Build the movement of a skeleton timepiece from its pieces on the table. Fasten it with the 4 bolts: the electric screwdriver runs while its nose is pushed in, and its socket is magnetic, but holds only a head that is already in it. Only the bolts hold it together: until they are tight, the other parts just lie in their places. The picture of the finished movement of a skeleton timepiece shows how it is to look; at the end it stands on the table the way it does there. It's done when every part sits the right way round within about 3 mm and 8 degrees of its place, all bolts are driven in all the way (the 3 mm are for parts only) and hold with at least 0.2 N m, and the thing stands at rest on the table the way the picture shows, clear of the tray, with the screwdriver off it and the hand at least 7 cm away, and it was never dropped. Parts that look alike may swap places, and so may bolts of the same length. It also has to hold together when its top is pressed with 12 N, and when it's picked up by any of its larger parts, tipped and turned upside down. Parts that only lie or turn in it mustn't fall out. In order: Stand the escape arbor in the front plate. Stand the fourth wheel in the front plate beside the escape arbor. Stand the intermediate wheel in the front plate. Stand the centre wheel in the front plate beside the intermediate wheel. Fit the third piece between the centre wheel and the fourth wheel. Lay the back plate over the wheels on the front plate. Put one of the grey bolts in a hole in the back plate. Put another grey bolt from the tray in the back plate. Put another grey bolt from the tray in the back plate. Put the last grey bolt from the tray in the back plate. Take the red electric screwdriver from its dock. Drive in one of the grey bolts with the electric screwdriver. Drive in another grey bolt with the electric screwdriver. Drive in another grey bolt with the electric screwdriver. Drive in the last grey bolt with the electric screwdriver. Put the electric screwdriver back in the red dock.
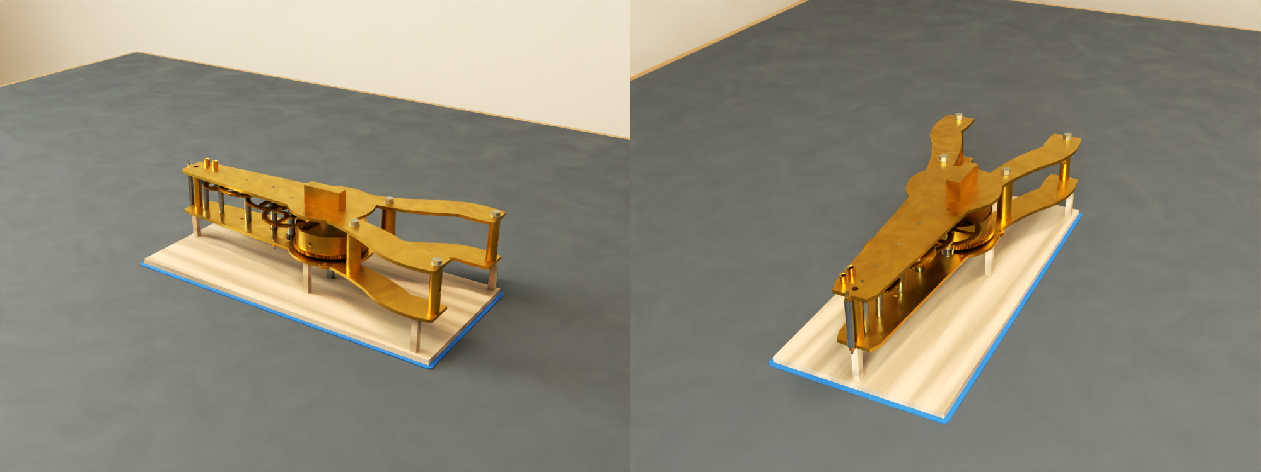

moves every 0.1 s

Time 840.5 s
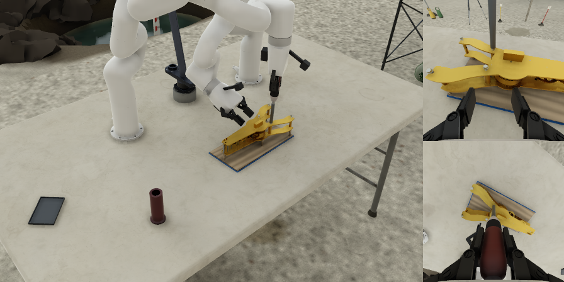C536 R557692593502600499469499405031e450618597 L535736606575546452446501416061e538621676

R500509500
R499509500
hold
R499508501501500500500
R500508502
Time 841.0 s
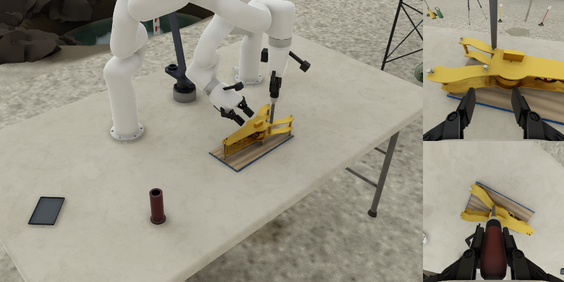C536 R557693592501600498469499405031e451618597 L535736606575546452446501416061e538621676

hold
R499509502
hold
R499509502
hold
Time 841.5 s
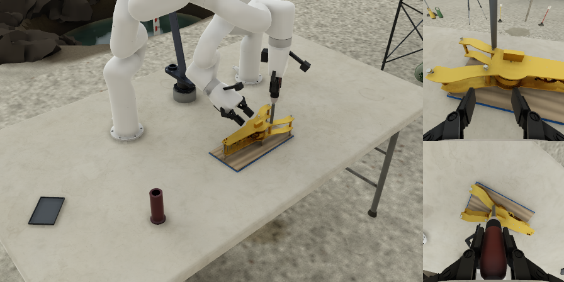C536 R557693592501600498469498405031e451618597 L535736606575546452446501416061e538621676

hold
hold
hold
hold
hold
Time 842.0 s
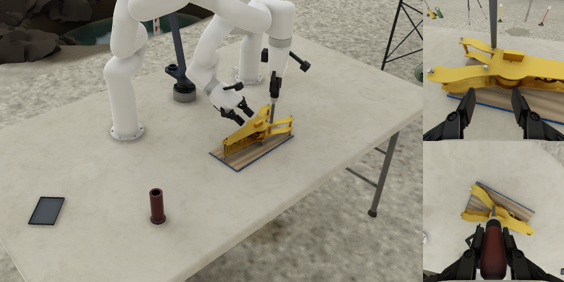C536 R557693592501600498469499405031e451618597 L535736606575546452446501416061e538621676

hold
hold
hold
hold
hold
